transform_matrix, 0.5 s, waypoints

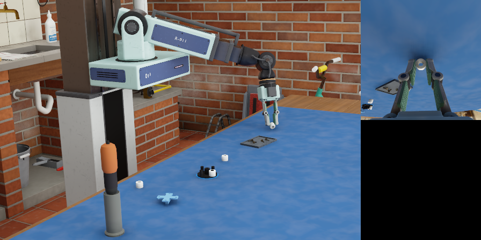R 514 208 790, 21 -22 -95, 71 70 -1, 19. Base. Camera 1461 -1806 1379, -54 80 -25, 83 55 -4
matrix: -0.672 0.709 0.214 0.514 0.673 0.705 -0.223 0.208 -0.309 -0.006 -0.951 0.790; gripper: 0.019
base: 0.000 0.000 0.000

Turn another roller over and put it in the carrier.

matrix: -0.525 0.709 0.471 0.510 0.526 0.706 -0.475 0.214 -0.669 -0.001 -0.743 0.781; gripper: 0.034
